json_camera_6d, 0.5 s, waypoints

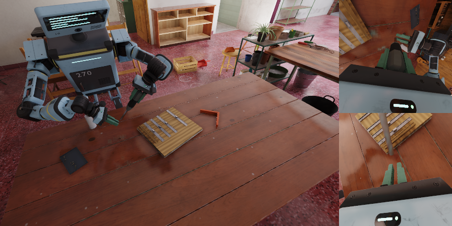R -308 56 929, 69 48 55, 19 62 -76, 10. L -181 -74 847, -59 67 45, -79 -36 -49, 34. Base. Camera 766, -3 -75 -66
{"right": {"position": [-0.308, 0.056, 0.929], "rotation": [0.703, -0.628, -0.334, 0.188, 0.617, -0.764], "gripper": 0.010}, "left": {"position": [-0.181, -0.074, 0.847], "rotation": [0.163, 0.645, -0.746, -0.794, -0.363, -0.487], "gripper": 0.034}, "base": [0.000, 0.000, 0.000]}

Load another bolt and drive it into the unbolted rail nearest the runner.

{"right": {"position": [-0.365, 0.112, 0.895], "rotation": [0.645, -0.746, 0.165, 0.557, 0.311, -0.770], "gripper": 0.010}, "left": {"position": [-0.166, -0.086, 0.868], "rotation": [0.223, 0.658, -0.719, -0.869, -0.201, -0.453], "gripper": 0.000}, "base": [0.000, 0.000, 0.000]}
